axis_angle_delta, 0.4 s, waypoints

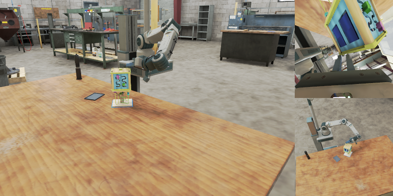R 352 -415 973, -97 -8 -21, 0 -93 37, 14. Base. Camera 1285 -1205 1231, -66 66 -35, 71 71 0

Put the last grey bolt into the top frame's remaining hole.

position: -1.5 0.1 2.1; rotation: -0.78 -0.59 -0.20 3.8; gripper: 1.4
base: 0.0 0.0 0.0
